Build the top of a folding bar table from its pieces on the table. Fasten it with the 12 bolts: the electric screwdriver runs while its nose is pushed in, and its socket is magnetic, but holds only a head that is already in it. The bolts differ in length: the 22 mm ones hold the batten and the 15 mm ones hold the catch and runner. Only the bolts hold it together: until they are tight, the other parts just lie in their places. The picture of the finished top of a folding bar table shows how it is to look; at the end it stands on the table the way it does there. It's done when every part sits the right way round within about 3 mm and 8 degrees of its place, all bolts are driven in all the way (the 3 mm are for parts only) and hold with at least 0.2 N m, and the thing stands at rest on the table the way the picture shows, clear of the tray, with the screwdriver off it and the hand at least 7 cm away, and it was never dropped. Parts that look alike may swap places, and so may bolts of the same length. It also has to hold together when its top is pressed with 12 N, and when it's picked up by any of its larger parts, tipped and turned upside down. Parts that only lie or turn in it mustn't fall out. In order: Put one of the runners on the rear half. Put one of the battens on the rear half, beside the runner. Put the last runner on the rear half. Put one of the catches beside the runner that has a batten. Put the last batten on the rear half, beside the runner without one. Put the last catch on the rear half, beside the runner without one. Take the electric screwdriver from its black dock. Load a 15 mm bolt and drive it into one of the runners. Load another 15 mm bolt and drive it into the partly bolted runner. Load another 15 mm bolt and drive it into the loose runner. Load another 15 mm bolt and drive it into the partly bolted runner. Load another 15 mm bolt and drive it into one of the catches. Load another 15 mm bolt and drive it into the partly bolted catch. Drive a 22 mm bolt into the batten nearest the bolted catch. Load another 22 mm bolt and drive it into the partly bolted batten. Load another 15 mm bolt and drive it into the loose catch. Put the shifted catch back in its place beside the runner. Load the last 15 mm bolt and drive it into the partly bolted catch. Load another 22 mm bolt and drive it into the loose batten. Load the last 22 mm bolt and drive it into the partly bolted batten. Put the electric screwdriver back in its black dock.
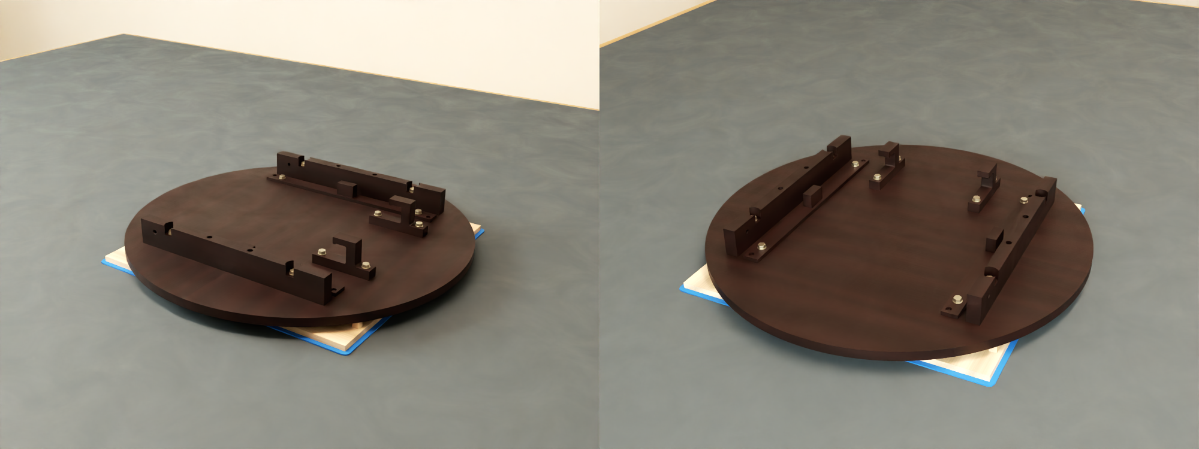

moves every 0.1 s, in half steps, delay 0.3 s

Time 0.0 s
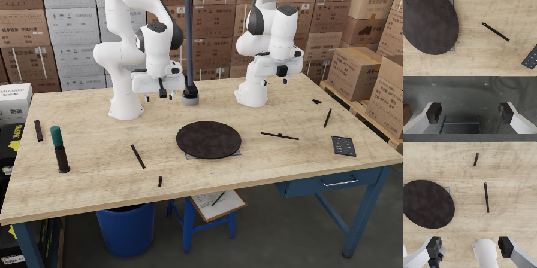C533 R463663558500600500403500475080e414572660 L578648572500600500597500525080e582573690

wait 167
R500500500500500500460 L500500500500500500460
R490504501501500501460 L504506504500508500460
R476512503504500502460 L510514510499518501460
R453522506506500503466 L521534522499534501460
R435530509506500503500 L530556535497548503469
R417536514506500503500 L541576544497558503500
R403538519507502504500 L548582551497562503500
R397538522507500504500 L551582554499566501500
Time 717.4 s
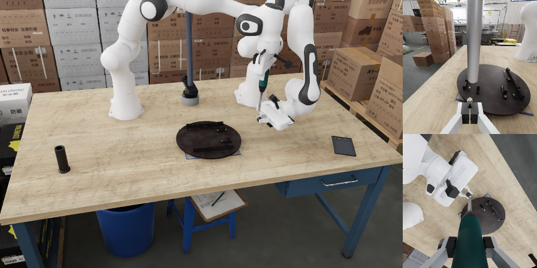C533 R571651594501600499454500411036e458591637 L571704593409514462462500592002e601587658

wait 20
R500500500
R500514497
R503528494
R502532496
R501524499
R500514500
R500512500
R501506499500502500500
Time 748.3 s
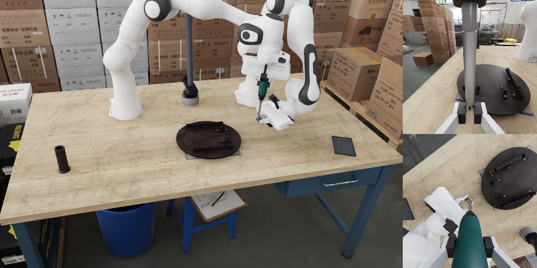C533 R571660593499600499403499526036e462594641 L571704593409514462462500592010e601587658

R483508497500474500500 L580514527513510461500
R468516495500458500500 L598518526513514452500
R453520494500444500500 L607522523514516448500
R444522492500436500500e462470506 L613524521514516448500
R439520491501434499500 L613524518513516449500
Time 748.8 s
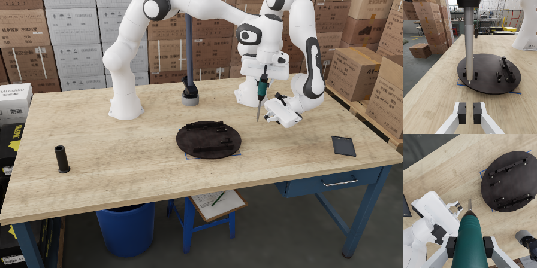C533 R570661593500600499401500517036e461592641 L583704598411531467466501594009e600583664

R439516491501432501500 L614528516510518449500
R438514489500432503500 L613530512509520451500
R439516491500432500500 L614528514509520454500
R441524492500432500500 L614524514506520453500
R451542494500432500500 L617522511504520455500
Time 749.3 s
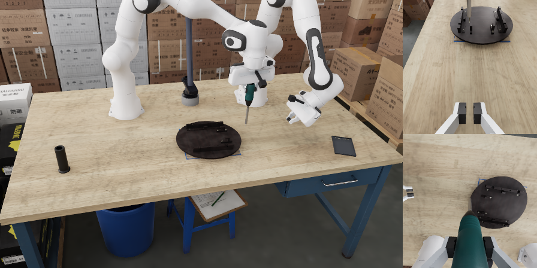C533 R556667591501600499409501460036e450585641 L612710603430569484480503598009e601581669

R466554499499440501500 L616524509504520458500
R484558501500466503500 L616524507501520460500
R496546501500488500500 L613524507500520462500
R500532500 L614528505498520463500
R500516500 L612534502497522465500
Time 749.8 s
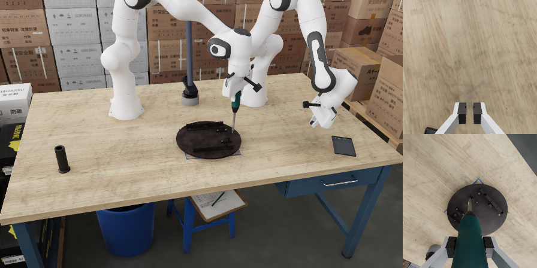C533 R543676589502600499449500414036e443581641 L642717607460592498499502600009e604584665

L603546502497522467500
L582552500497520470500
R500498500500498500500 L550552500496514479500
L523542501498508486500
R500498500 L506528500
